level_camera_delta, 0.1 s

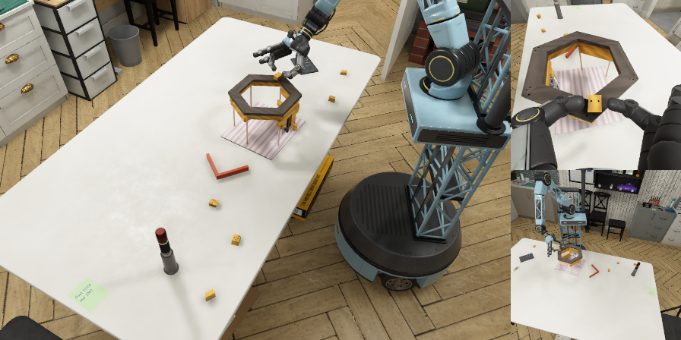R 95 938 1417, -58 61 -54, -69 -1 73, 35, tips 0 -31 158, 30 125 157, 0 28 160, -30 125 157. Base. Camera 1154, 0 73 68, 100 0 0

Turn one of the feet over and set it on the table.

R499499499518500483501t500500500i500500500m500499500r500500500 B500500500
